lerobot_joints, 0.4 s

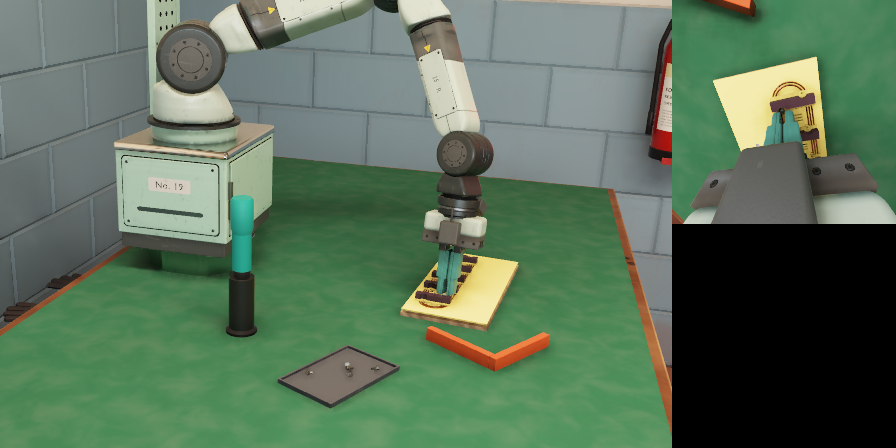R joints -18 62 -26 102 31 26 74, 470 -79 34, -4 -17 -98, -99 15 1, 6. Camera 577 -1385 552, -21 93 -31, 97 24 4
{"j1.pos": -18.0, "j2.pos": 61.5, "j3.pos": -25.8, "j4.pos": 101.7, "j5.pos": 30.6, "j6.pos": 25.6, "j7.pos": 74.4, "grip.pos": 6}

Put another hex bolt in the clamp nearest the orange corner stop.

{"j1.pos": -18.0, "j2.pos": 61.8, "j3.pos": -25.6, "j4.pos": 101.6, "j5.pos": 30.7, "j6.pos": 25.4, "j7.pos": 74.4, "grip.pos": 7}
